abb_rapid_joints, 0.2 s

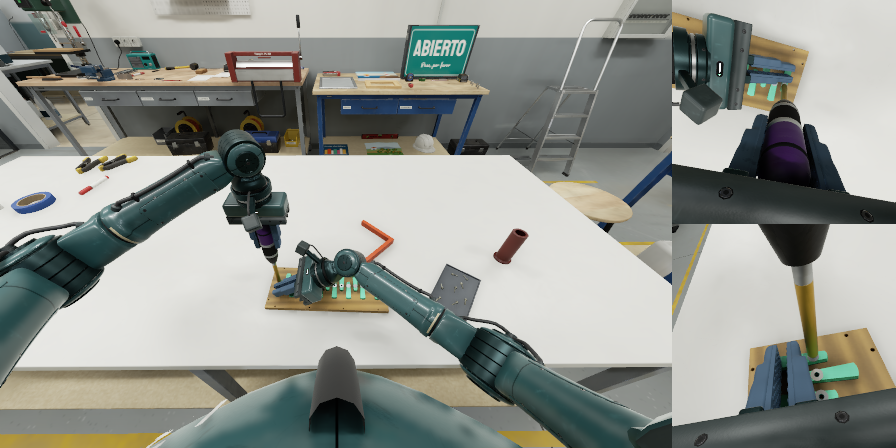R joints 35 7 -55 74 79 -50 121, 443 147 33, 0 86 -51, 100 0 0, 8. L joints 66 34 -60 100 72 -109 58, 468 152 183, 2 0 -100, 0 100 0, 32. Torso joints 381. Base. Head 0 42. Camera 113 0 556, 74 0 -67, 0 -100 0
T_ROB_R: MoveAbsJ [35.3,7.0,-55.3,74.2,79.4,-50.3,121.2], vmax, fine, tool0;
T_ROB_R: g_MoveTo 7.8;
T_ROB_L: MoveAbsJ [66.4,33.7,-59.8,100.5,72.3,-108.6,58.3], vmax, fine, tool0;
T_ROB_L: g_MoveTo 32.4;
Set_torso [381.0];
Set_base [0.0,0.0,0.0];
Set_head [0.1,42.0];

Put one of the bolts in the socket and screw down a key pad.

T_ROB_R: MoveAbsJ [35.3,6.9,-55.3,74.0,79.3,-50.3,121.1], vmax, fine, tool0;
T_ROB_R: g_MoveTo 8.9;
T_ROB_L: MoveAbsJ [66.5,33.7,-59.9,100.4,72.2,-108.7,58.1], vmax, fine, tool0;
T_ROB_L: g_MoveTo 0.0;
Set_base [0.0,-0.1,0.0];
